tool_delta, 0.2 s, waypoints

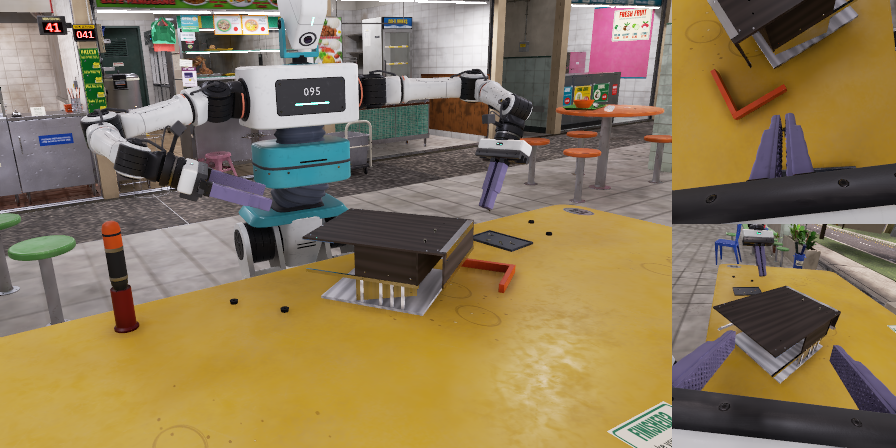R -163 261 1088, 91 36 21, 22 0 -98, 128. L 370 358 1326, -35 87 -34, -64 5 77, 6. Base. Camera 500, -1 29 96, 100 4 0

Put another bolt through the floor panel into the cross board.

R500500500 L553484497502526495494
